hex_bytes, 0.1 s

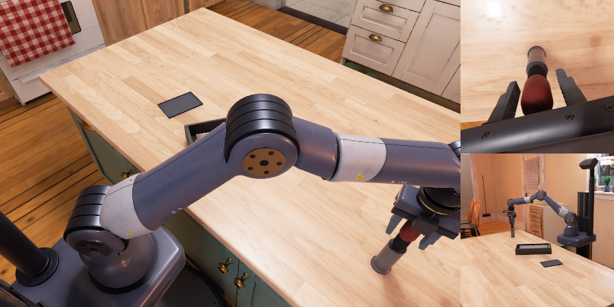R 376 595 312, 1 100 -1, 85 -1 -53, 56. Base. Camera 748, 0 74 68, 100 0 0

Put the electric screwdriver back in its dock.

8017FD7B98008008007DB800800800
